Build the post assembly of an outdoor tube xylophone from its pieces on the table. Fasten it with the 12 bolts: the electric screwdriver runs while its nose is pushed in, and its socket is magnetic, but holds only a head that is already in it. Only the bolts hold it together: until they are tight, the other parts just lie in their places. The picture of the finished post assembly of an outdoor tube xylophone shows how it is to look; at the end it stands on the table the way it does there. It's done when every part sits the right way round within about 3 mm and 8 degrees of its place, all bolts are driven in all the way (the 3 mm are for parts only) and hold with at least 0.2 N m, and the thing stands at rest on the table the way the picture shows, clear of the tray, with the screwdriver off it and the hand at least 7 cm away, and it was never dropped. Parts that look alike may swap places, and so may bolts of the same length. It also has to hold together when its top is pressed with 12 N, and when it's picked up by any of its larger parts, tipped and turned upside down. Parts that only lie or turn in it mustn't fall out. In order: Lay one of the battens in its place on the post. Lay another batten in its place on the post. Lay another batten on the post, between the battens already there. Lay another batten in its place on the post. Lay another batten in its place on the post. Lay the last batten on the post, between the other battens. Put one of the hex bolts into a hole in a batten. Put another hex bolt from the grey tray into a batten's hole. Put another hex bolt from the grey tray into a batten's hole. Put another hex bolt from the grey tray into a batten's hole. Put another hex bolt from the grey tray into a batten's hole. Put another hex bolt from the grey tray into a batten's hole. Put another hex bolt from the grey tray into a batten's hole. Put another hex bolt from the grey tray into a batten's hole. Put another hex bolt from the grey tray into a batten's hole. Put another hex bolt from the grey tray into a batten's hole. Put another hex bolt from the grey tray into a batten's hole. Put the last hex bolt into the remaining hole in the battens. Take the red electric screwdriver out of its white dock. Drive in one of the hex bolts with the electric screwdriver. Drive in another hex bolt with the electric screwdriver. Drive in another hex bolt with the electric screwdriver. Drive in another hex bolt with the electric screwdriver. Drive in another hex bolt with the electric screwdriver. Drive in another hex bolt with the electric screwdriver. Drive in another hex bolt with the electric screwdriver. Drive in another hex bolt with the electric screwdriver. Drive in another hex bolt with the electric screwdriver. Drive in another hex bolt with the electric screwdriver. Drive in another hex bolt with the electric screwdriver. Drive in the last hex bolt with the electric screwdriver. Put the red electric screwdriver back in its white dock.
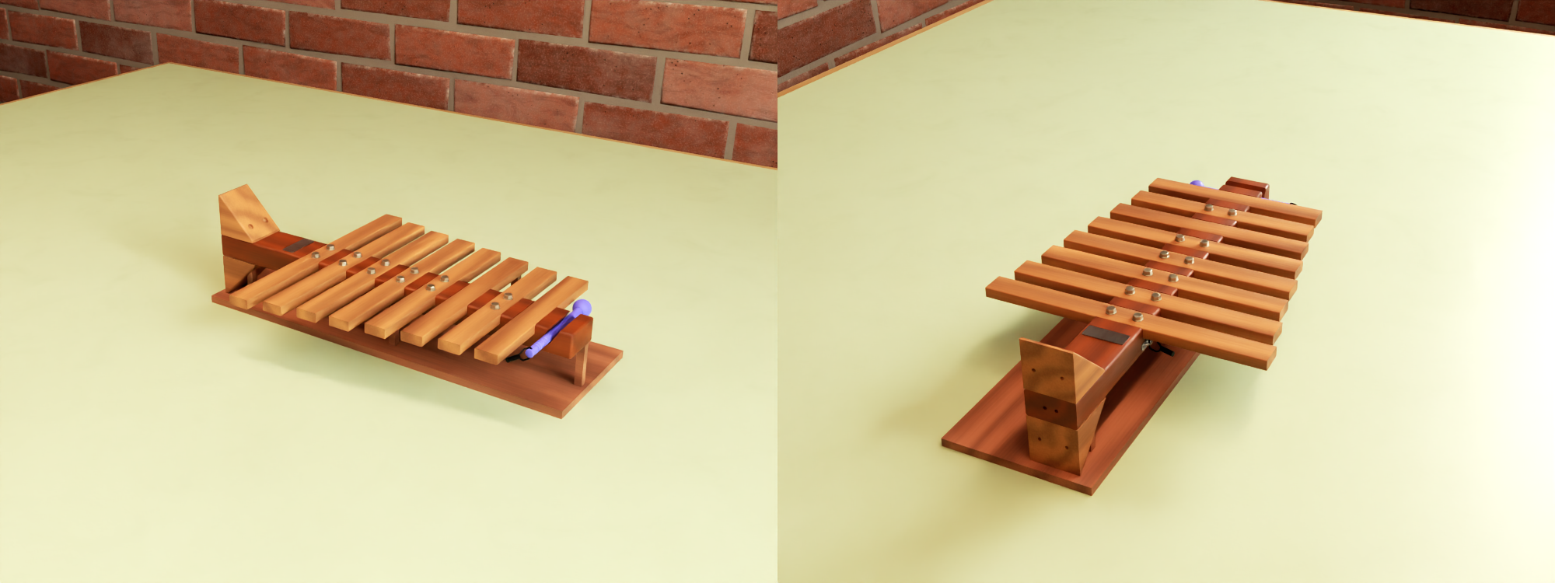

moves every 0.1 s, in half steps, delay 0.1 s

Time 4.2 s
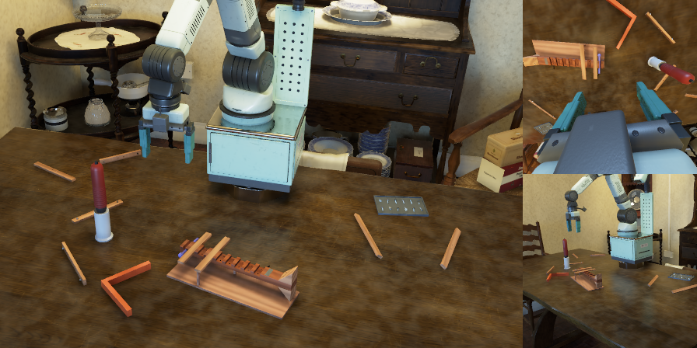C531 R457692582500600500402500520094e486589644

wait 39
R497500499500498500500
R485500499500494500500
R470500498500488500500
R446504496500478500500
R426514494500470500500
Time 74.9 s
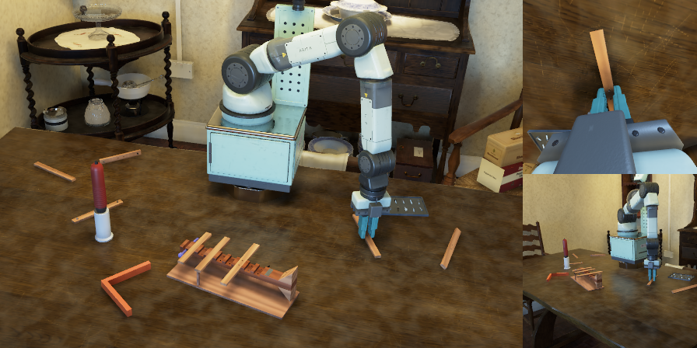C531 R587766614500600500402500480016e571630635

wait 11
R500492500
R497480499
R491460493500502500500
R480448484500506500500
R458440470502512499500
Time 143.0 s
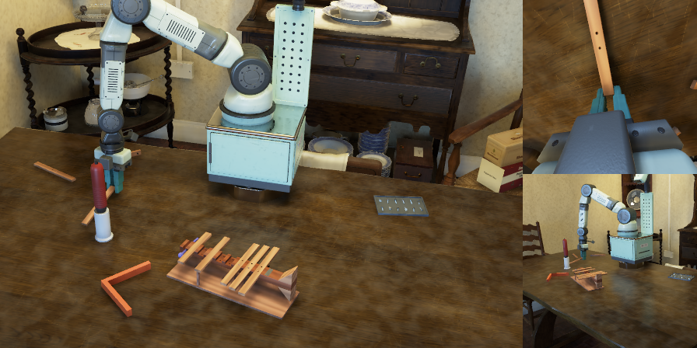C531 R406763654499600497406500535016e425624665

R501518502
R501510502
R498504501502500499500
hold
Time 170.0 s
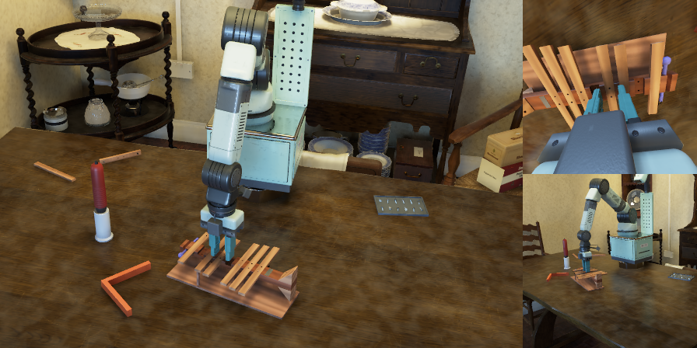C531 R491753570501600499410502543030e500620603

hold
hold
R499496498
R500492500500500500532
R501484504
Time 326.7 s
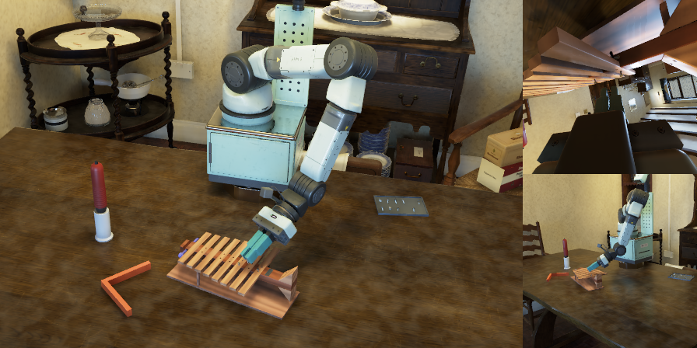C531 R505745557438550440567495426006e563641617

hold
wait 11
R500504500
R500508500
R499510498
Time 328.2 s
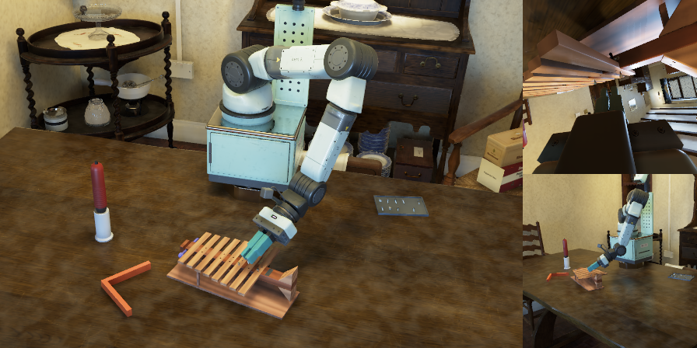C531 R505746557438550440567495426006e563641617

R499510498
R499508498
R502508499
hold
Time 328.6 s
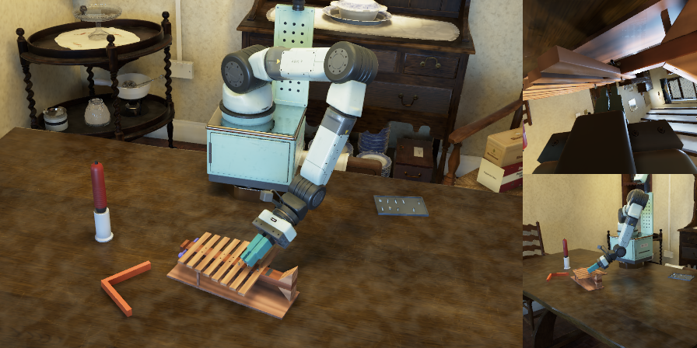C531 R505748557438550440567495426006e564643617

hold
hold
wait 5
R500504500
R500506500
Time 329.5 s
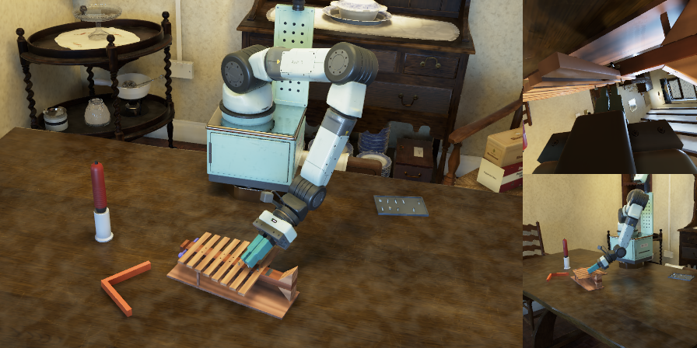C531 R505748557438550440567495426006e564644616

hold
R500502500500498500500
R502504499500492500500
R501504497500488500500
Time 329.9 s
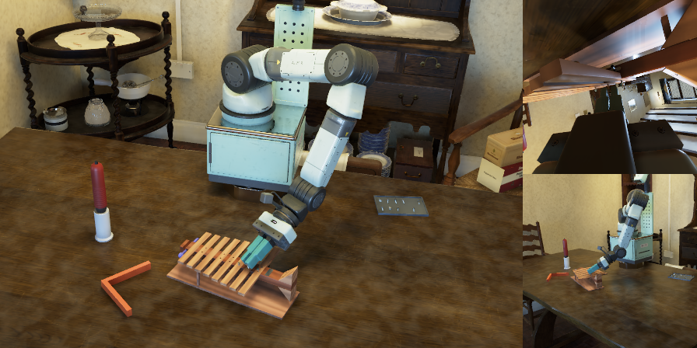C531 R505749557439550439568495427006e564645616

R501504497502490499500
R502502499502494499500
hold
R503502501499504498500
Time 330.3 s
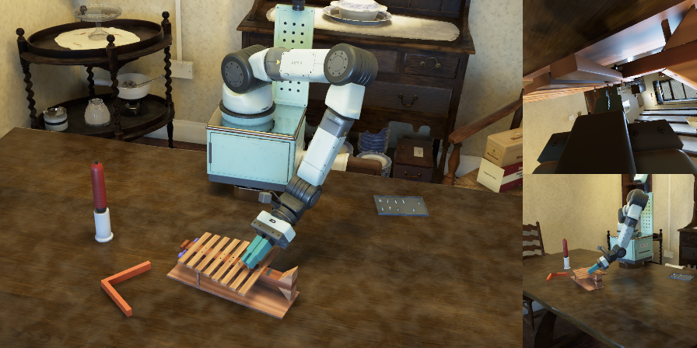C531 R506749557442550436572495431006e564644616

R501502502499512498500
R501502502500514500500
R499502503500514500500
R499500503500514500500
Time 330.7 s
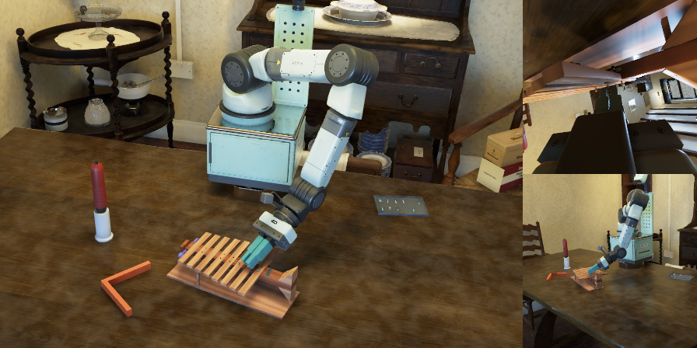C531 R505749557437550440567495426006e564645616

R498500501499512498500
R497500499
R497502499500500500500
R499502498501494502500
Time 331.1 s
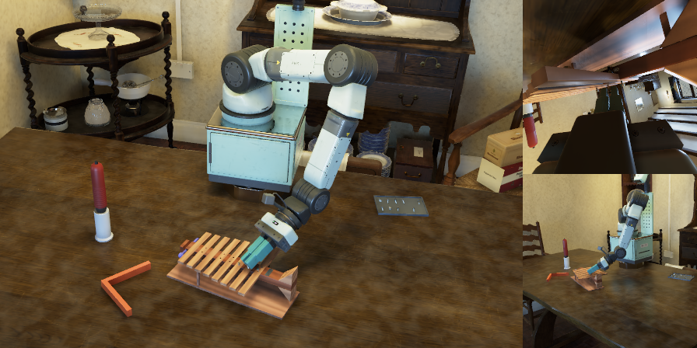C531 R505749557434550444562494422006e564645616

R501502497500490500500
R501502497500486500500
R502502499497488503500
R503502501493494509500
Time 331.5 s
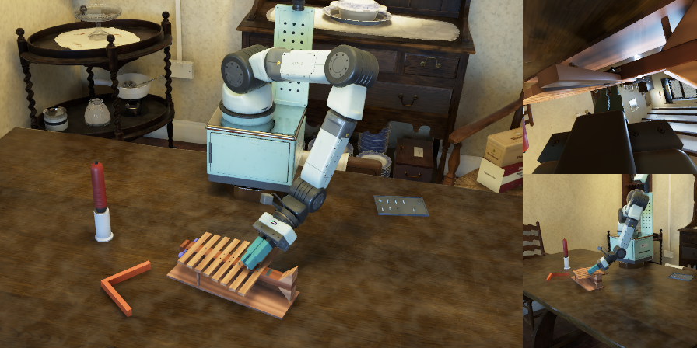C531 R505750557438550439568494427006e564645616

R501500502491504510500
R501500502493508509500
R501500502492504507500
R503498501493498509500
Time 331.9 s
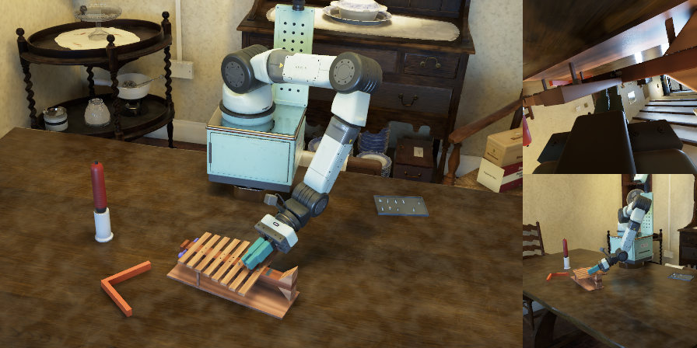C531 R506750557434542438567494426006e567650618

R503498501491496510500
R503500501493498509500
hold
R500504500
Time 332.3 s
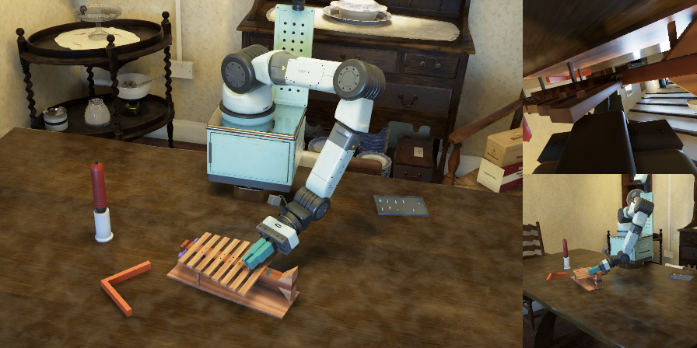C531 R506750558433534434568495427006e570655619

R500504500
R500504500
hold
R500504500
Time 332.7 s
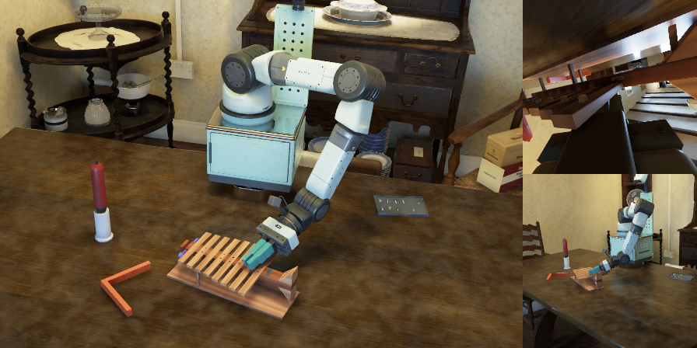C531 R506750558433534434568495427006e570656619

hold
hold
hold
hold
Re424466433
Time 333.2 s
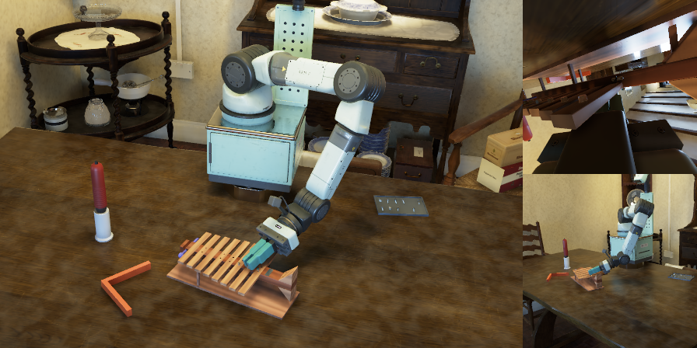C531 R506750558432534434568495427006e571656619

hold
hold
hold
hold
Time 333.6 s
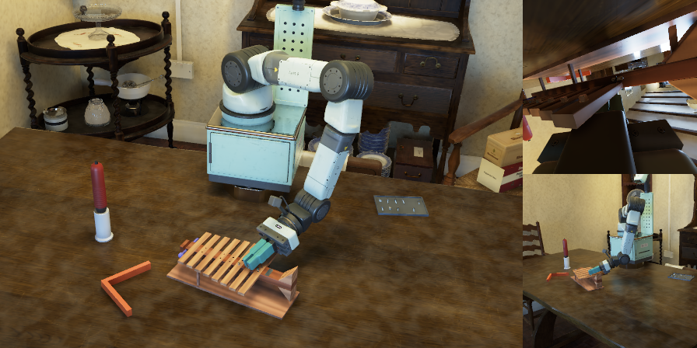C531 R506750558432533434568495427006e561652611

hold
hold
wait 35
R500502500
R500498500
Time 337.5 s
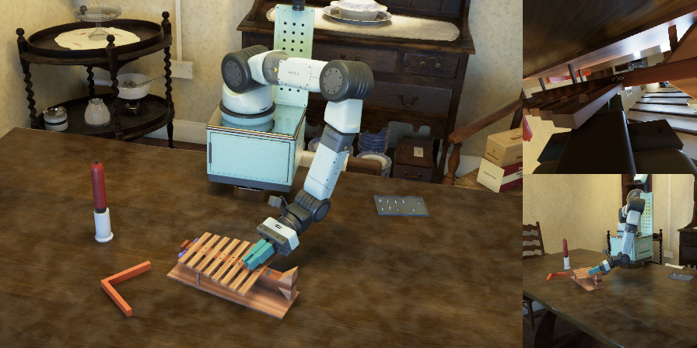C531 R506750558432534434568495427006e561652611

hold
R498498501500500500515
R498498501500500500506
hold
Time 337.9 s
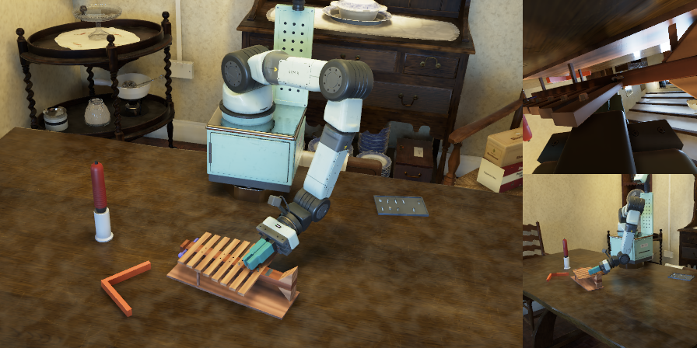C531 R506750558433534434568495427008e561651611

R500500500
hold
R502498499
R502494499
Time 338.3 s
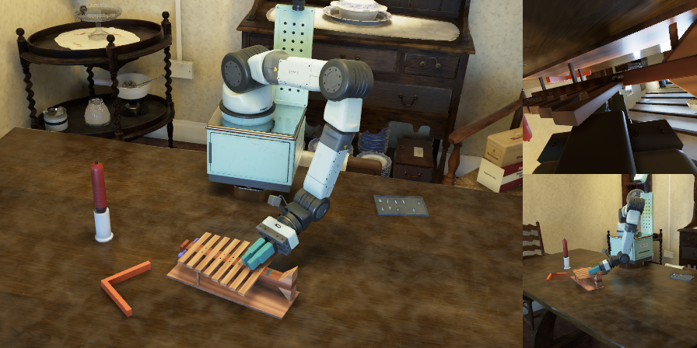C531 R506750558433534434568495427012e561651611

R503484503
R507474508501498497505
R519468519510494492500
R530466532520490485508
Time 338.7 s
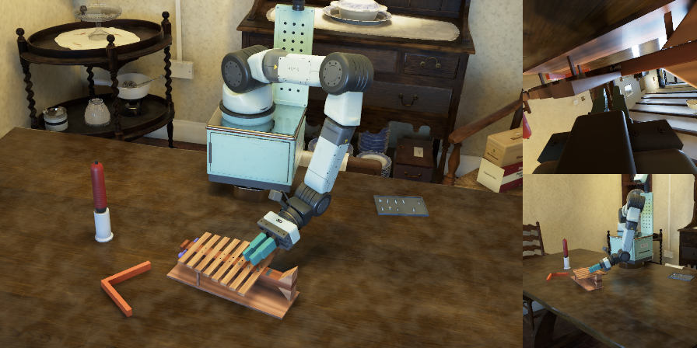C531 R507746559434536434569494428017e561647612

R543470544531484479500
R553478556540480475504
R565484564544478474500
R570488569546478474504
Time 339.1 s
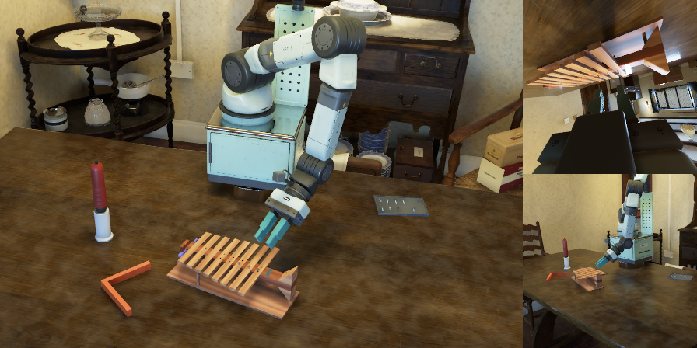C531 R517740569449560439577500436026e555627618

R577490575545478476500
R583494579544478480503
R586498582541480484500
R586500582537480485504
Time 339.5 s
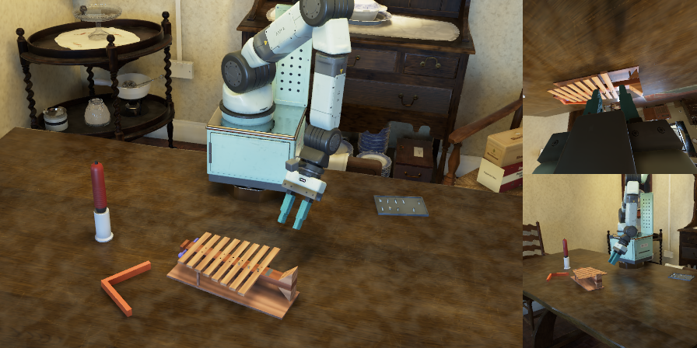C531 R533738585469584455587505450033e547610628

R586504582534480488500
R584508583531482491503
R581510582530484494500
R579512583528484495500
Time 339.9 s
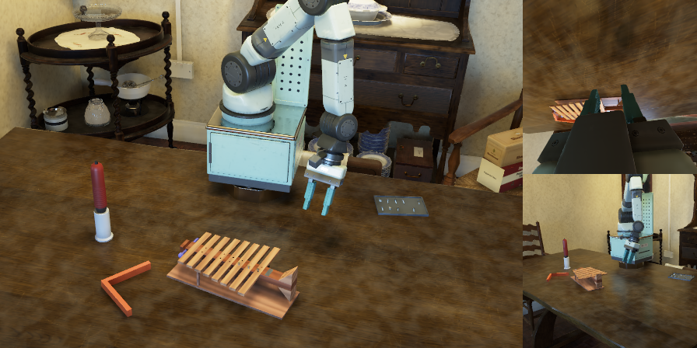C531 R551739603481594472593508464040e546605634

R579516581524482496500
R578520579522482497500
R578520579520482497500
R578518579519482500505
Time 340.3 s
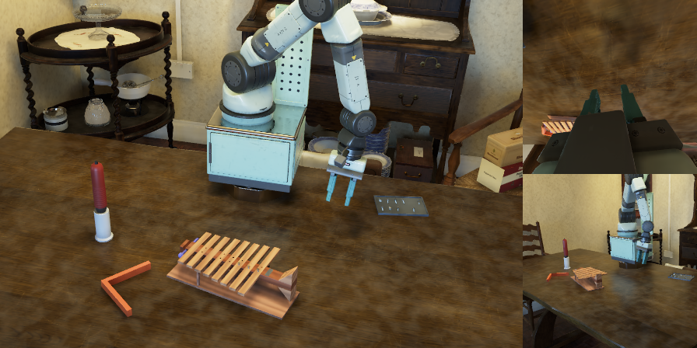C531 R567742619486598486597510478040e546607632

R575520576517482500500
R575526576516482499500
R573530570513482500497
R575534569511480501500
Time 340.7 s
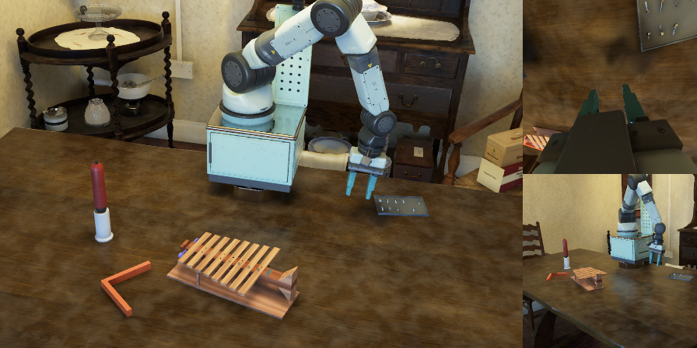C531 R583746635488599496599512492045e553614630

R571538571509478501500
R567544570506480500500
R559546560504484499500
R549546551502488499500
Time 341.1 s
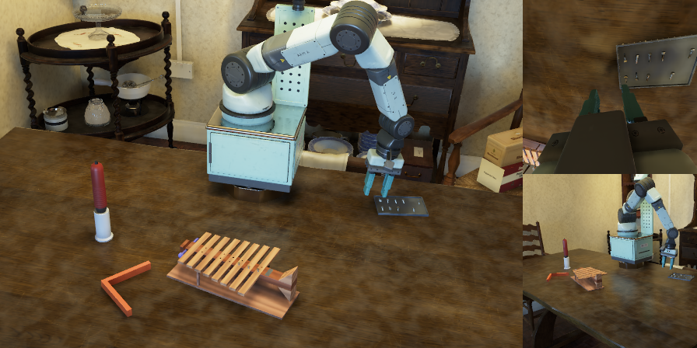C531 R598755650487599499599513508042e565625632

R532536531
R519526519
R508514506
hold
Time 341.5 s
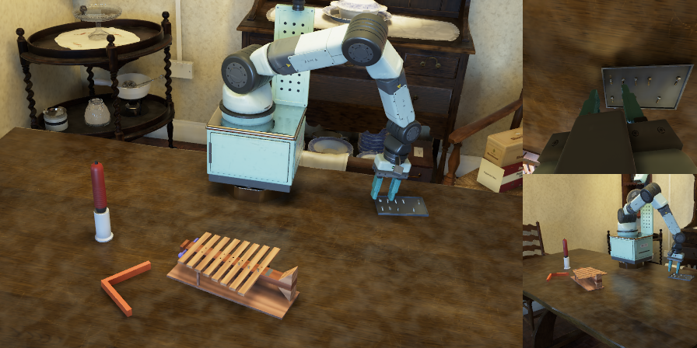C531 R604762656487599499598513511042e573634636

R500500500
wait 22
R500500500500500500470
R500504500
R500508500
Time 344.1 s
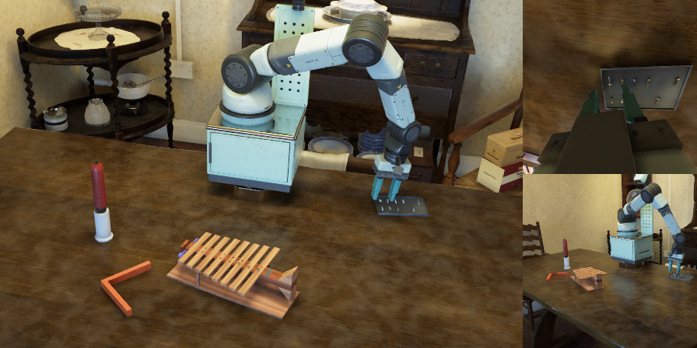C531 R604762656487599499599513511042e574634636

R500510500
R500512500
hold
hold
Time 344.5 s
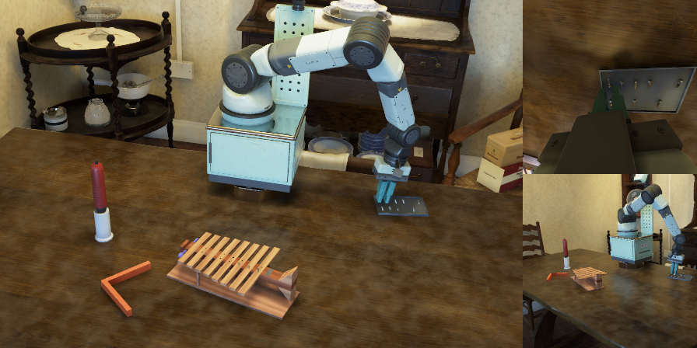C531 R604764656487599499599513511012e575636636

hold
R500500500
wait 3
R500502500
R500506500
R500508500
R501508502
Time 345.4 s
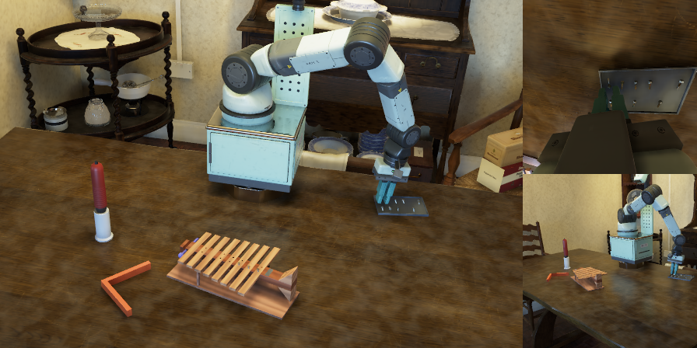C531 R604765656487599499599513511012e575636636

R501508502
hold
R500504500
R502504499
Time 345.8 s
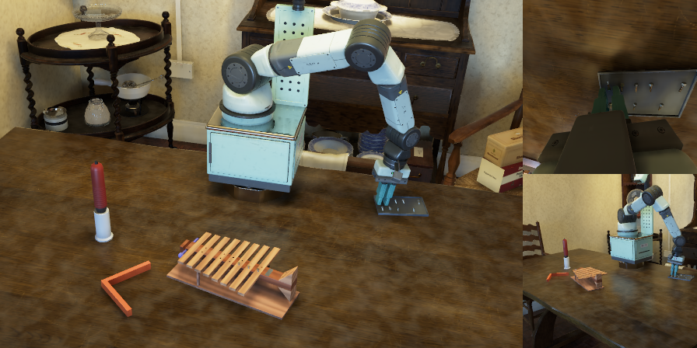C531 R604766656487599499599513511012e576638636

R500506500
R500500500
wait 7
R500500500500500500488
hold
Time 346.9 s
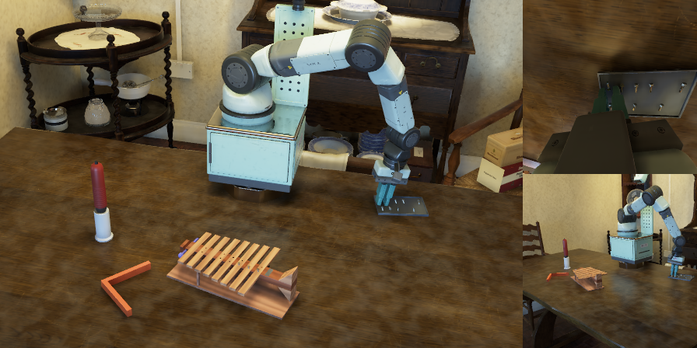C531 R604767656487599499599513511012e576638636

hold
hold
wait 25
R499496498
R499488496
